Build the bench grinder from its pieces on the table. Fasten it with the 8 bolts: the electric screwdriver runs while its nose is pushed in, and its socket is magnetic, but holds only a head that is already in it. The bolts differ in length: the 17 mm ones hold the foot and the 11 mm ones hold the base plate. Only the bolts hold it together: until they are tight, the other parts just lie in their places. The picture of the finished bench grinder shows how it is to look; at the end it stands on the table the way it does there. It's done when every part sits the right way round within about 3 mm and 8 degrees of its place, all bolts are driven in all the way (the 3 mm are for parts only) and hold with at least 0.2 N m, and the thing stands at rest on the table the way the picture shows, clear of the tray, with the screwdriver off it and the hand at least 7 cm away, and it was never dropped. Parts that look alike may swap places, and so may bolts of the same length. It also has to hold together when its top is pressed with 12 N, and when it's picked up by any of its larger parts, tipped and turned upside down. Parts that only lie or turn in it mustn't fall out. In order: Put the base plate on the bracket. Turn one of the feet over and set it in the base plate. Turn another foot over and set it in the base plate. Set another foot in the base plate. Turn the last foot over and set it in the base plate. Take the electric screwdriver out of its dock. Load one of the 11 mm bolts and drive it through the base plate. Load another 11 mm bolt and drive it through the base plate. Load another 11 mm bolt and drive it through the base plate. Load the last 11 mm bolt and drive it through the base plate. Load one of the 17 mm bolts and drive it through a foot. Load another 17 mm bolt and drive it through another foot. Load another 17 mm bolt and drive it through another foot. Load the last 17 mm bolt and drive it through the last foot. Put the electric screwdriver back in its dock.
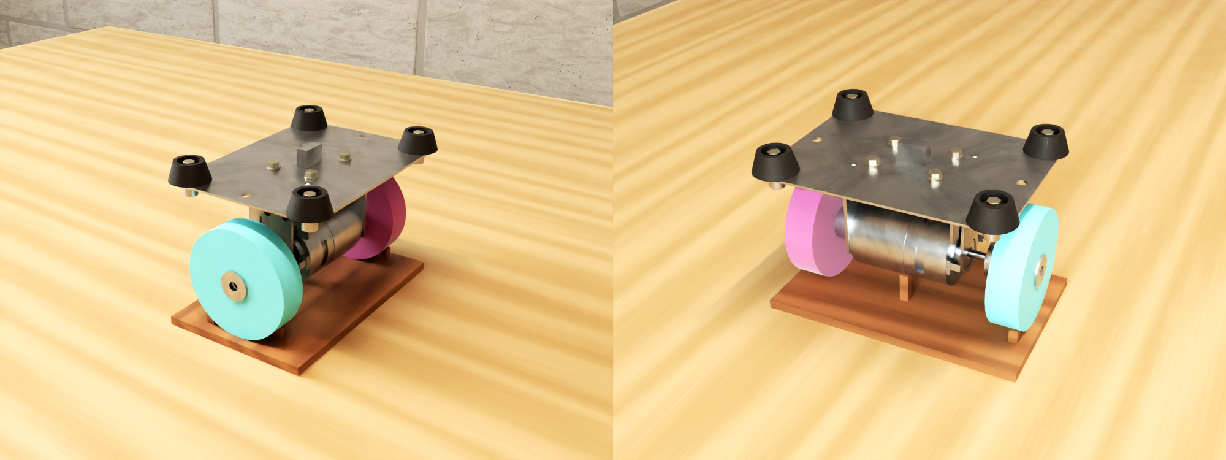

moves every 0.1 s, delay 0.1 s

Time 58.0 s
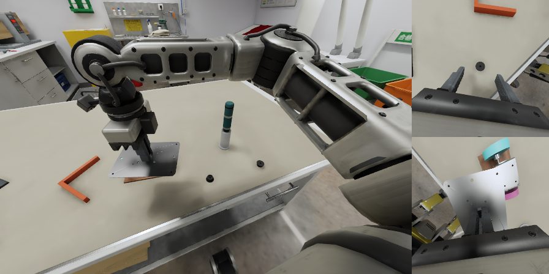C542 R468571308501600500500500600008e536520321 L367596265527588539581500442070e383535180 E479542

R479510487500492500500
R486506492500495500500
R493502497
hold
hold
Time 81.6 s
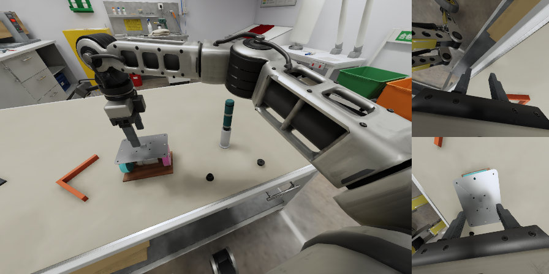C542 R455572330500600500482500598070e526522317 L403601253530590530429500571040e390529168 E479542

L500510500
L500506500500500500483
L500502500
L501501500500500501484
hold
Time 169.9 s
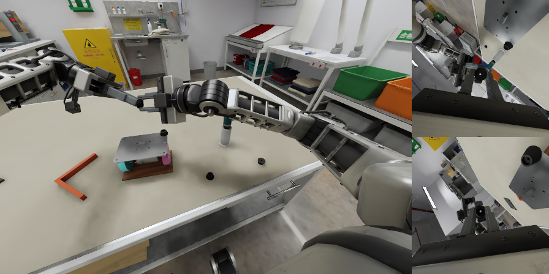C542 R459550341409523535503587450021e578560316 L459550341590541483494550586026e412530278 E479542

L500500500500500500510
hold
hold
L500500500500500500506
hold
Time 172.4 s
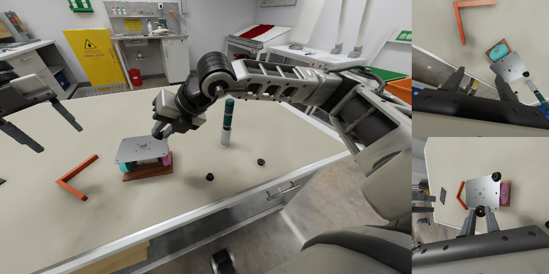C542 R474565322437576517575553540021e580535320 L418559311525597493570487570069e386517249 E479542

R515511486520482478500 L475503482522524517500
R514511486518484480500 L476502483522524516500
R512509489516486483500 L477502483522523516500
R509506492511490487500e487486501 L480501484520522515500
R506503495507494492500 L484500486518520513500
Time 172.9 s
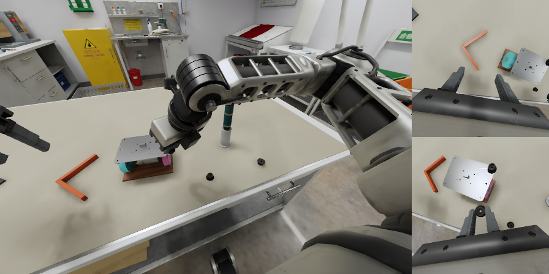C542 R481570315461588529569507572021e572527322 L405560302501596529596491527069e376521224 E479542

R503501497503497496500 L488500490514515510500
L492500493509509506500
R499500500500500500500 L496501497504504503500
L499501499
hold
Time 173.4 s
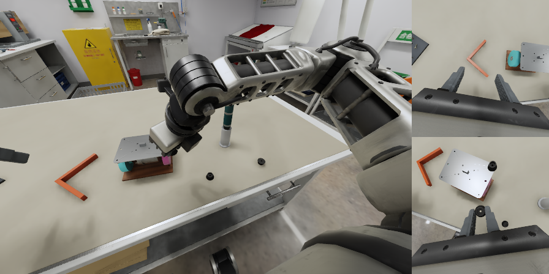C542 R482570313465588531566500575021e569523322 L400559299496588547600500507069e375528208 E479542

hold
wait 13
R499501502
R494504505
R487508510
R481512515
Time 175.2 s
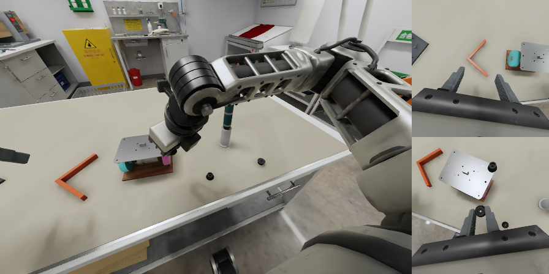C542 R481571314465588531566500575021e568524322 L400560299497588547600500507069e375528208 E479542

R480514516
R485514513
R492513508
R497510503
R499507500
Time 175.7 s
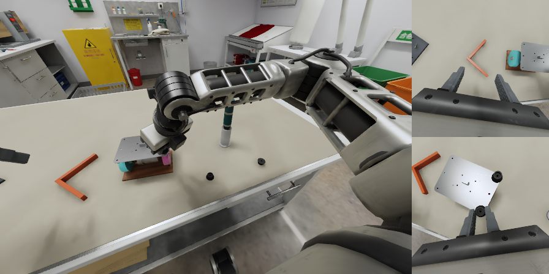C542 R473578322465588531567500575021e562528324 L400560299497588547600500507069e375528208 E479542

R500504500
R500503500
hold
R500501500
hold
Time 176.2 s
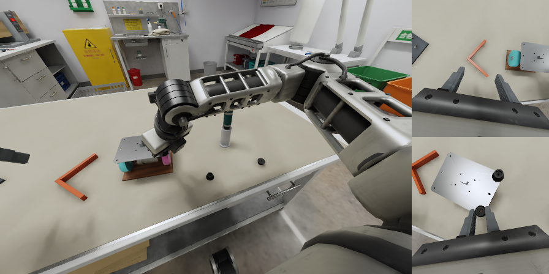C542 R473580322465588531566500575021e562530324 L400560299497588547600500507069e375528208 E479542

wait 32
R500500500500500500515
R500500500500500500508
hold
hold
R500500500500500500508
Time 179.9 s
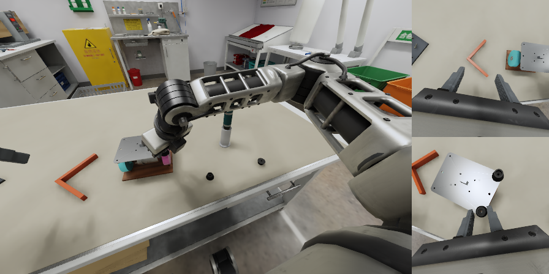C542 R473580322465588531567500575029e562530324 L400560299497588547600500507069e375528208 E479542

hold
hold
hold
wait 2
R501498500
R502495499500500500505
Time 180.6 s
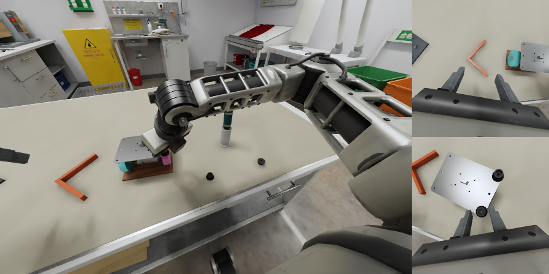C542 R473580322465588531567500575037e562530324 L400560299497588547600500507069e375528208 E479542

R504491497500500500512
R507487494
R512483490500500500515
R519484487500497500500
R524488487500492500505
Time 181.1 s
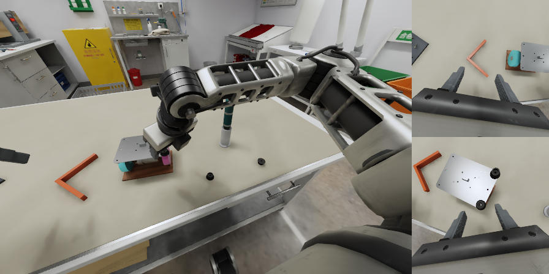C542 R477574318465588531566500575064e565527323 L400560299497588547600500507069e375528208 E479542

R529498491500485500500e540501491
R532509496500478500500
R534518500499472500500
R535524503499468500500
R535527505500465500500
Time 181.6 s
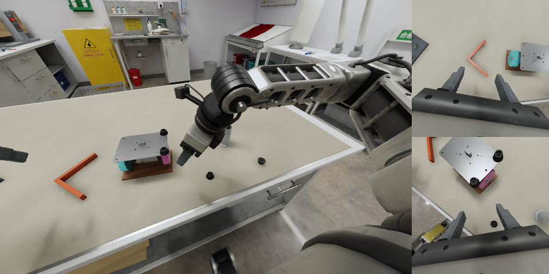C542 R494576315455588516534501594069e587529317 L400559299497588547600500507069e375527208 E479542

R534528506501465500500
R532525506501467500500
R529522506500471500500e518505485
R523517504500478500500
R516512502500485500500
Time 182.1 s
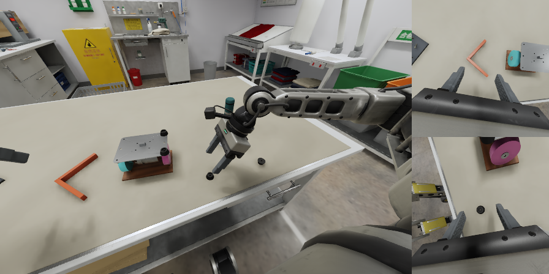C542 R511590317454588489477501597069e605538304 L400560299497588547600500507069e375528208 E479542

R509507500500491499500
hold
R501501500
hold
R500500500
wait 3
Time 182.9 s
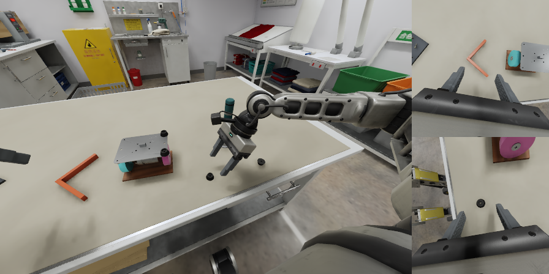C542 R514593317456588484467501594069e607539303 L400560299497588547600500507069e375528208 E479542

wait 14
R499504500500500500491
R496510499
R493517497500500500474
R491522496
R491521496501500500496
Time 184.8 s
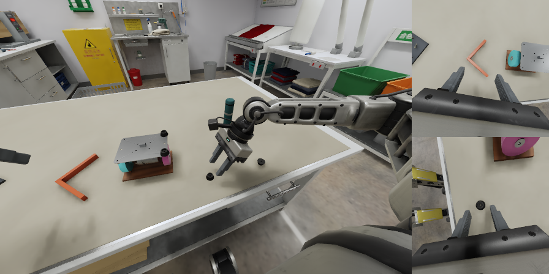C542 R512598317456588484467501594043e605540304 L400560299497588547600500507069e375528208 E479542

R492517497
R494512497
R496508498
R498505499
R499503500
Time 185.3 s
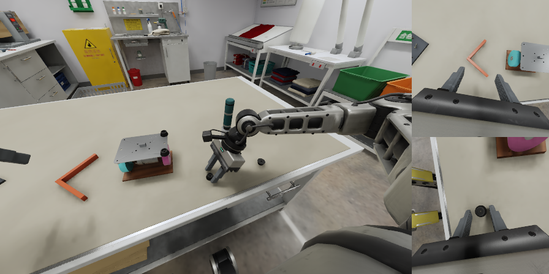C542 R509605315456588484467500594039e602544306 L400560299497588547600500507069e375528208 E479542

R500502500500500500503
hold
hold
R500499501500500500480
hold
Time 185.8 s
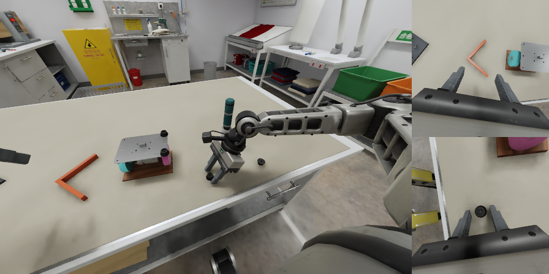C542 R509606315456588484467500594042e602544307 L400560299497588547600500507069e375528208 E479542

R500500500
R500500500500500500497
hold
R500500500500500500490
R500500500500500500490
R500500500500500500490
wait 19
R500498500
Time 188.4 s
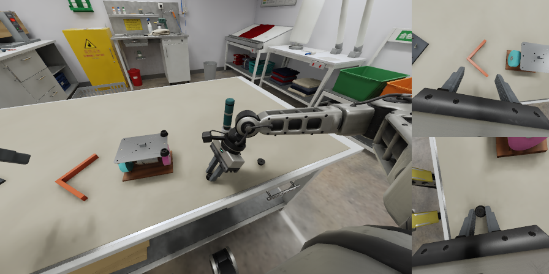C542 R509606315456588484467500594023e602544307 L400560299497588547600500507069e375528208 E479542

R500494500
R499487501500501500500
R496481501500502500500
R491474502500504500500
R484469502500506500500e490487509
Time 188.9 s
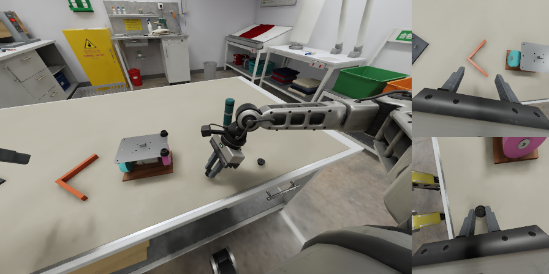C542 R507599316455588485469500595023e602542307 L400560299497588547600500507069e375528208 E479542

R477466504500510500500
R472466505500512500500
R469466507500514500500
R467468508500515500500
R464472508500515501500
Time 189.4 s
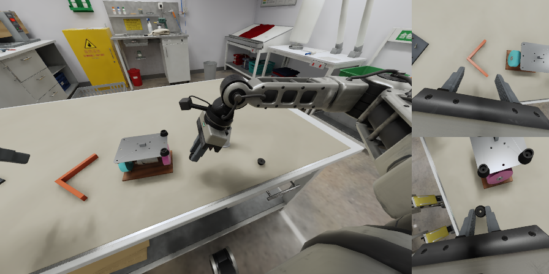C542 R494581319454589495489500599023e593535314 L400560299496588547600500507069e375528208 E479542

R462477508500516501500e464482514
R460482509500518500500
R458488511500519500500
R456494510500520501500
R455497509500521501500
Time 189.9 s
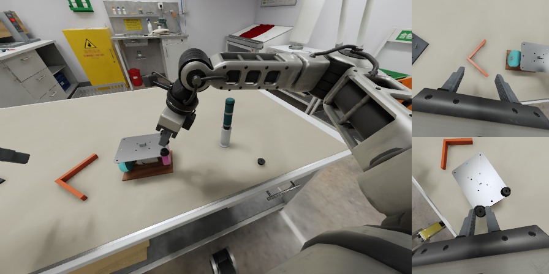C542 R473571325454589509521501598023e572527322 L400560299496588547600500507069e375528208 E479542

R454498509500521500500
R457498510501520500500
R462499509501518500500
R470500508501514501500
R480500505500509501500
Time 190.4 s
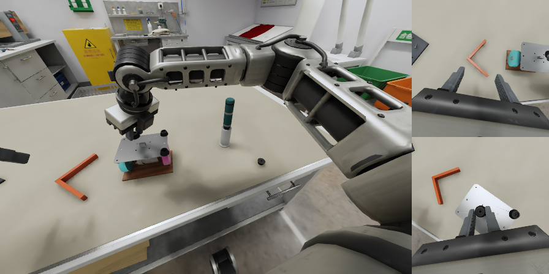C542 R450570330461588525554500584023e546523323 L400560299496588547600500507069e375528208 E479542

R489500503500506500500
R495500501
hold
hold
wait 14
R498501502
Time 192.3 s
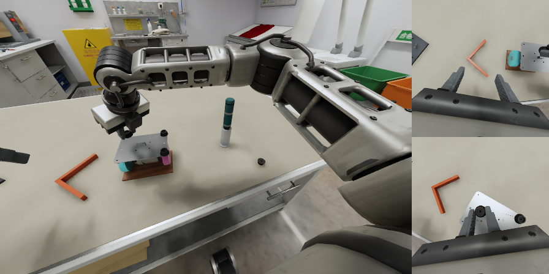C542 R446570331463588528560500580023e539522322 L400560299497588547600500507069e375528208 E479542

R493503505
R487507509
R481511514
R480514515
R485515511
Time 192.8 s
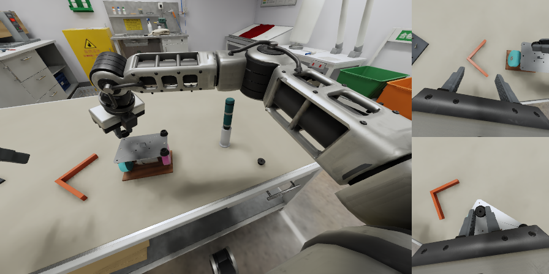C542 R440574336463589528560500580023e534525321 L400560299496588547600500507069e375528208 E479542

R491514506
R496510502
R498507500
R499505499
R500503500
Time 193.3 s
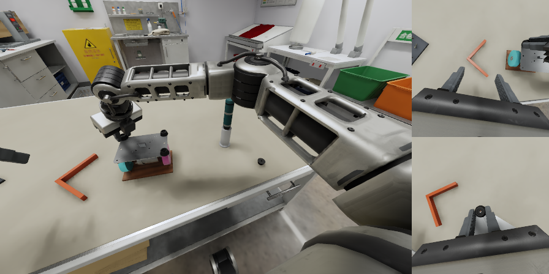C542 R436580338462588528560500580023e529529320 L400560299497588547600500507069e375528208 E479542

R500502500
hold
R500501500
hold
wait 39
R500500500500500500515
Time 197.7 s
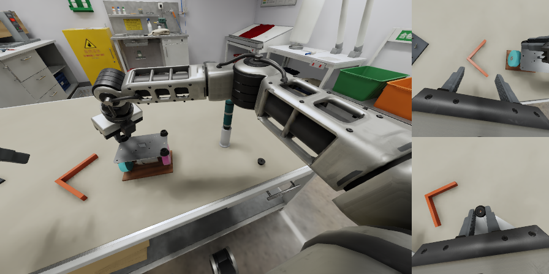C542 R436580338463588528560500580023e529529320 L400560299497588547600500507069e375528208 E479542

R500500500500500500507
hold
hold
R500500500500500500508
hold
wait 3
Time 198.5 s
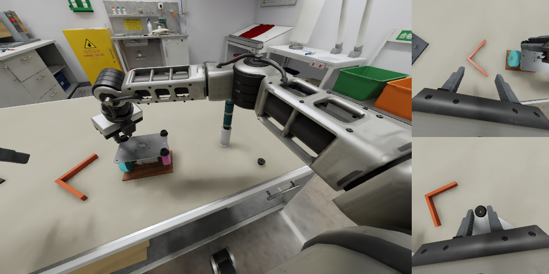C542 R436580338463588528560500580030e529529320 L400560299497588547600500507069e375528208 E479542

hold
hold
R501498500
R502496499
R503491498
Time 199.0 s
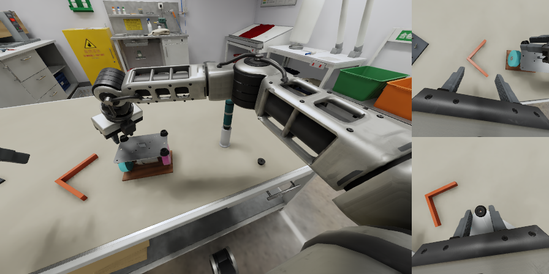C542 R437580338463588528560500580038e529529320 L400560299497588547600500507069e375528208 E479542

R505487496500500500515
R511482492
R519480489499500500514e519484504
R528478491
R534480494499501501503
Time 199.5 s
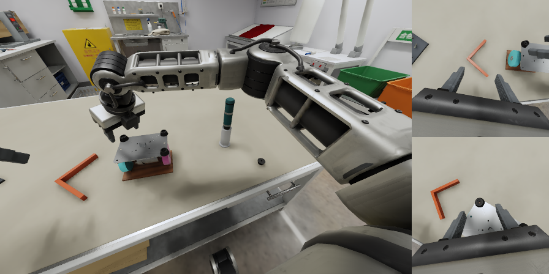C542 R443571334462588528560500580067e534524321 L400560299497588547600500507069e375528208 E479542

R539481500498501502500
R543483504497501501500
R545484507497501501500
R546485507498501501500
R547486507498502501500
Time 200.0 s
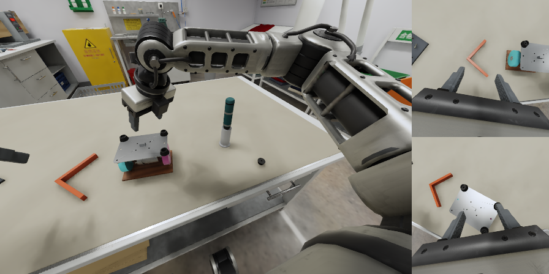C542 R465562335460588526562505579070e556520323 L400559299497588547600500507069e375528208 E479542

R548486506498502501500
R548486505498502501500
R548486503498502501500
R547486502499502501500e545500483
R547486501500502501500
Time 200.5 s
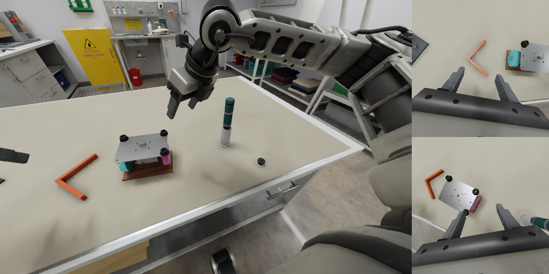C542 R490554336458588525564509576070e581520318 L400559299497588547600500507069e375528208 E479542

R547485499500502500500
R548486498499502500500
R548491497500502500500
R547497496500503499500
R544507495500503499500
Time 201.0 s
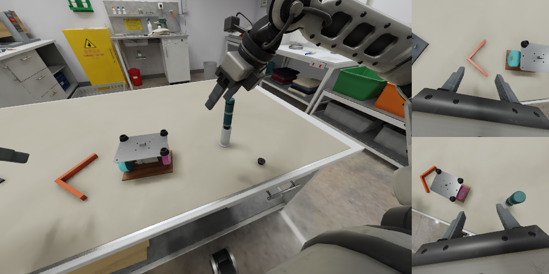C542 R516547334458587527567509574070e603522305 L400559299497588547600500507069e375528208 E479542

R542517496501502499500
R539526495501502499500
R535532494501502498500
R533535494
R532537495501502498500
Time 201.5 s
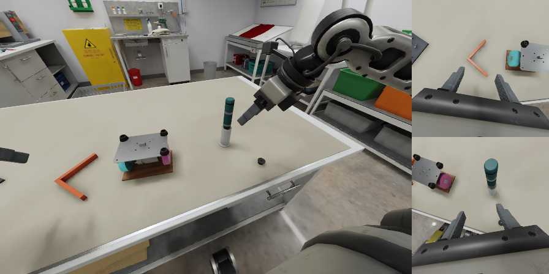C542 R537559331461587530570507571070e619531286 L400559299497588547600500507069e375528208 E479542

R530538495
R528539494501502498500
R528539493501502498500e511508464
R528538493501502498500 Le500498500
R526535494501501498500e506503470
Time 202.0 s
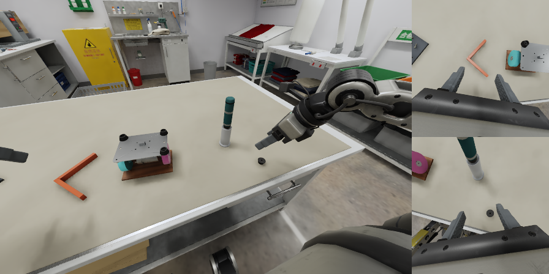C542 R553579327465588533573503569070e627534265 L400558299497588547600500507069e375527208 E479542

R523529494501501498500 Le500497499
R516522495e502505483
R510512497501501499500 Le500496499
R505507499e500505496
R501501500500500499500 Le500496499
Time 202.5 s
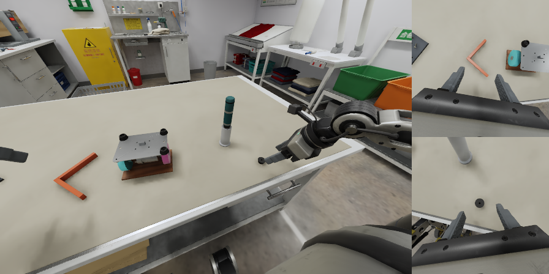C542 R562592324468588535574500567070e629535254 L400559299497588547600500507069e375528208 E479542

Re500505501
hold
hold
hold
hold
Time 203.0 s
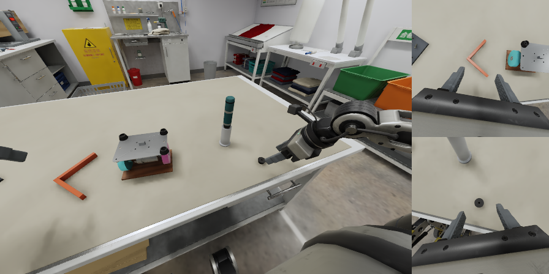C542 R562591324468588534574500567070e629535254 L400558299497588547600500507069e375527208 E479542

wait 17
R500500500500500500490
R498505501
R496511503500500500478
R493517505
R492521506500500500497
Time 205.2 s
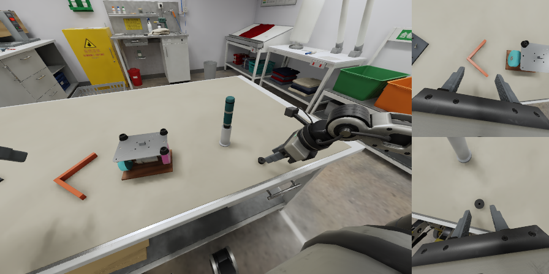C542 R560594325468588534574500567043e628535256 L400558299497588547600500507069e375527208 E479542

R493519505
R495514505
R496510504
R497507502
R498504501
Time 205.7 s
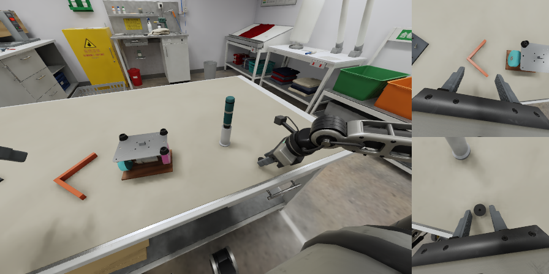C542 R557602328468588534574500568040e627535263 L400558299497588547600500507069e375527208 E479542

R500502501500500500503
hold
R500501500500500500495
R500501500500500500479
hold
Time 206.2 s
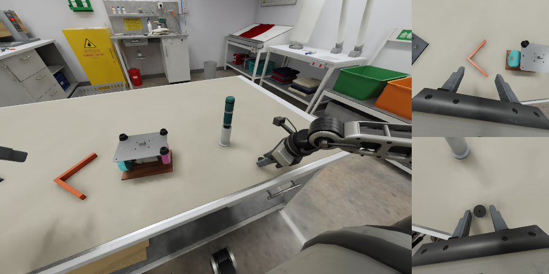C542 R557603328468588534574500568028e627535264 L400558299497588547600500507069e375527208 E479542

R500500500
hold
R500500500500500500494
R500500500500500500490
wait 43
R500499500
R500497500
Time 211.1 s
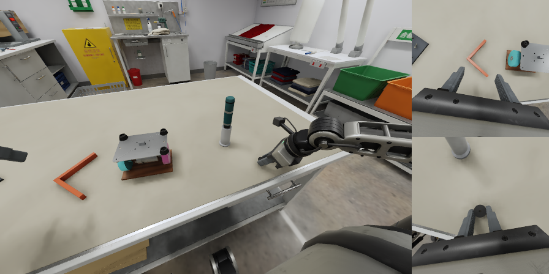C542 R557603328468588534574500568026e627535264 L400558299497588547600500507069e375527208 E479542

R499491500
R498484500499501501500
R494477501497503504500
R487470501495505507500
R479465502492508511500
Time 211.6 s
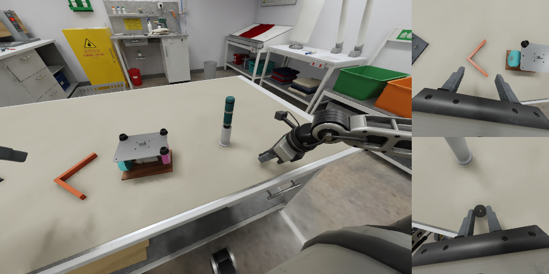C542 R556597329467588534575503566026e627535263 L400558299497588547600500507069e375527208 E479542

R472462503488511514500
R467461504485513516500 L501500501500500498500
R465461504484514516500 L503500503500500495500
R464462504483514516500 L507500507501500490503
R462463504482514516500e488492528 L513499511502500483500
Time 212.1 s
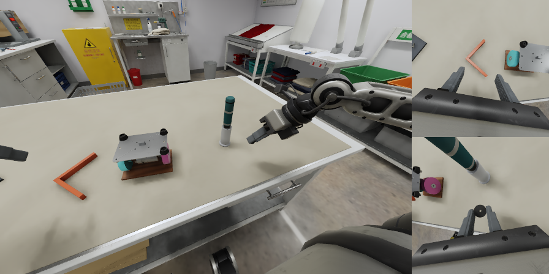C542 R541577331450584524582536545026e625535273 L401558299500588547600497507069e375527208 E479542

R460467504480515515500 L519498516502500476495
R458470504478516515500 L524497520503501469500
R456474505475516515500e480490531 L527495522504501465496
R454474506473516514500 L526493523504500464500
R452475505472517512500 L525492523504500464500
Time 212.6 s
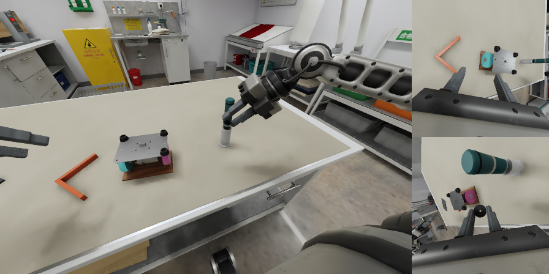C542 R519561333432573510573568502026e617532290 L412559307540577549587451506065e375529211 E479542

R453477504471517510500e473490529 L525492523504500464500
R454476503471517509500 L524491523504500464497
R454477502471517508500 L524491523504500464500
R453482503470517506500 L523490523503499465500
R453490504469517505500 L524491522503499469500
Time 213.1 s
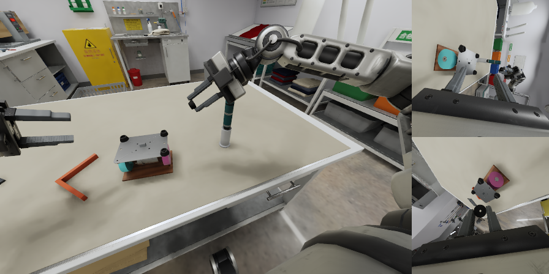C542 R494548336420560498551566444026e602526306 L425554320578534552539408502062e375535219 E479542

R453498505468518504500 L525493522503500476500
R453507505468518503500e464494517 L527495522502500484500
R454511505470518502500 L527497521501500491503e505509524
R458511505473517501500 L526498517
R466509503478513501500 L522498514
